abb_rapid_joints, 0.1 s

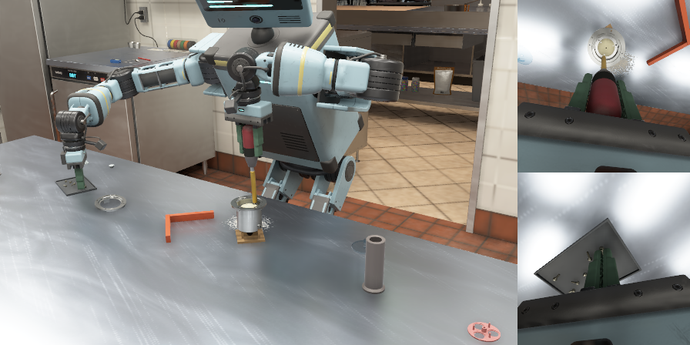R joints 100 64 -83 87 -98 79 -115, 524 -445 15, 0 0 -100, 67 74 0, 2. L joints 133 46 -90 109 105 -98 64, 466 214 230, -6 0 -100, 0 -100 0, 36. Torso joints 370. Base. Camera 1447 1013 630, -74 -58 -34, -61 79 -3
T_ROB_R: MoveAbsJ [100.1,63.7,-82.7,86.8,-98.1,79.3,-114.7], vmax, fine, tool0;
T_ROB_R: g_MoveTo 1.8;
T_ROB_L: MoveAbsJ [132.8,46.4,-89.5,109.1,104.7,-98.3,63.9], vmax, fine, tool0;
T_ROB_L: g_MoveTo 35.6;
Set_torso [369.5];
Set_base [0.0,0.0,0.0];

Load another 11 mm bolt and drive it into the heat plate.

T_ROB_R: MoveAbsJ [100.0,63.6,-82.8,86.6,-98.2,79.3,-114.7], vmax, fine, tool0;
T_ROB_R: g_MoveTo 0.4;
T_ROB_L: MoveAbsJ [132.5,46.5,-89.6,109.2,104.4,-98.1,63.9], vmax, fine, tool0;
T_ROB_L: g_MoveTo 25.6;
Set_base [-0.1,0.2,0.0];
